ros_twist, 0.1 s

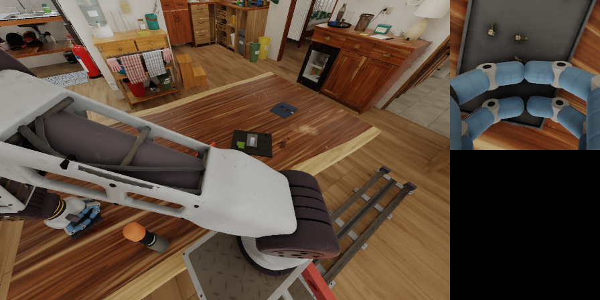R 717 485 766, 18 0 -98, 48 -87 9, 0, tips 18 -7 130, 18 7 130, -18 9 131, -18 -9 130. Base. Head -34 50. Camera 277 147 1373, 53 -36 -77, -56 -83 0

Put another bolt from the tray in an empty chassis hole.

twist: {linear: {x: 0.000, y: 0.000, z: 0.000}, angular: {x: 0.00, y: 0.00, z: 0.00}}
gripper: {position: 0.000}
thumb: {thumb_x: 0.000, thumb_y: 0.000, thumb_z: 0.000}
index: {index_x: 0.000, index_y: 0.000, index_z: 0.000}
middle: {middle_x: 0.000, middle_y: 0.000, middle_z: 0.000}
ring: {ring_x: 0.000, ring_y: 0.000, ring_z: 0.000}
cmd_vel: {linear: {x: 0.000, y: 0.000}, angular: {z: 0.00}}
head: {pan: 0.00, tilt: 0.00}
